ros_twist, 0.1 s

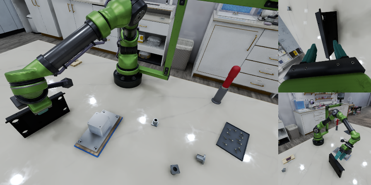R 437 -132 144, -19 -60 -78, 24 74 -63, 56. Camera 607 294 500, -70 -25 -67, -38 92 6

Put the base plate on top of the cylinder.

twist: {linear: {x: -0.006, y: -0.032, z: 0.014}, angular: {x: 0.71, y: -0.19, z: 0.04}}
gripper: {position: 0.056}
